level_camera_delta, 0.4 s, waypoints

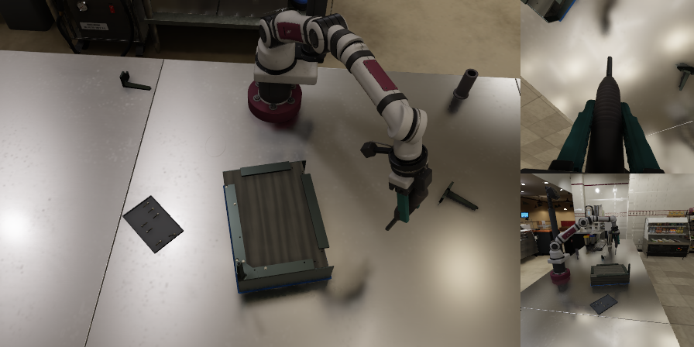R 313 852 455, 25 95 -18, 65 -3 76, 32. Camera 1108, 0 84 54, 100 0 0

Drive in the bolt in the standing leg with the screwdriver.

R359499452498507497468
